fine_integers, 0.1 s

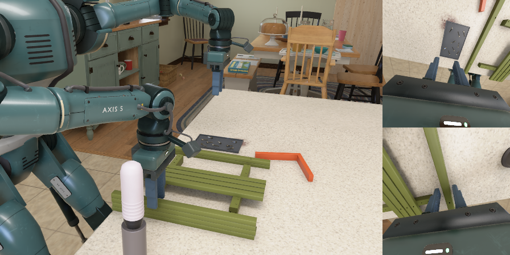R 445 -142 49, 0 0 -100, 1 -100 0, 30. L 459 306 171, 0 0 -100, 2 -100 0, 34. Base. Camera 698 -715 452, -28 89 -36, 95 31 2
44547,-14190,4946,-31384,-234,-58,2987,45937,30561,17136,-31410,-333,57,3419,0,0,0

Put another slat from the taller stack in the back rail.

44537,-14175,4938,-31371,-230,-66,2987,45945,30569,17068,-31403,-330,48,3419,5,2,1
